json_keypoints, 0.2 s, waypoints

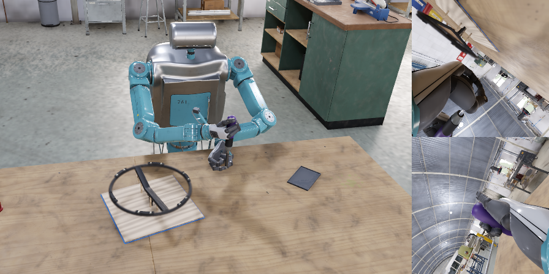R 696 76 332, 2 92 39, 100 -4 5, 0, tips 67 95 78, 21 31 75, 5 28 63. L 703 23 132, 97 24 7, -25 96 12, 0, tips 18 -40 106, 19 -53 107, 7 -45 63. Base. Camera 1975 -448 1093, -82 24 -52, 25 97 5
{"right": {"points": [694.1, -34.1, 284.6, 686.0, 76.5, 331.4, 706.0, 75.7, 332.5], "thumb": [66.8, 95.2, 78.1], "index": [21.2, 30.5, 75.2], "middle": [5.0, 27.5, 62.6]}, "left": {"points": [586.7, -5.9, 123.4, 700.2, 33.0, 133.0, 705.2, 13.8, 130.6], "thumb": [17.8, -40.3, 105.5], "index": [19.2, -53.4, 107.1], "middle": [6.7, -44.8, 62.9]}, "base": [0.0, 0.0, 0.000]}

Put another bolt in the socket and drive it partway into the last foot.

{"right": {"points": [694.2, -32.7, 276.8, 685.9, 78.2, 323.2, 705.9, 77.4, 324.2], "thumb": [64.2, 95.3, 80.1], "index": [21.7, 30.8, 65.7], "middle": [5.7, 32.8, 57.2]}, "left": {"points": [586.6, -6.2, 125.0, 700.2, 32.7, 134.8, 705.2, 13.3, 132.4], "thumb": [18.1, -42.4, 105.1], "index": [20.0, -49.4, 104.2], "middle": [6.7, -44.1, 63.5]}}
